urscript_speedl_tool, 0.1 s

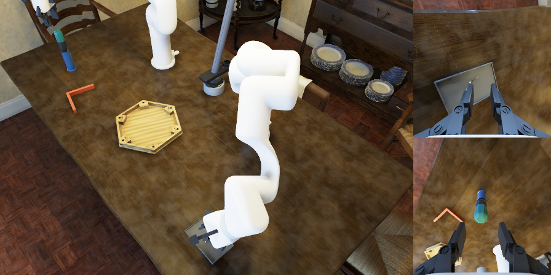R -700 799 1368, -1 100 0, 20 0 98, 56. L 5 995 440, -44 86 24, -36 -42 83, 29. Camera 1084, 0 77 64, 100 0 0

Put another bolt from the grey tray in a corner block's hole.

speedl(in_tool([0.000, 0.000, 0.000, 0.00, 0.00, 0.00]), a=5) # right
rq_move(94) # right
speedl(in_tool([-0.006, -0.017, 0.018, -0.62, 0.24, 1.22]), a=5) # left
rq_move(171) # left
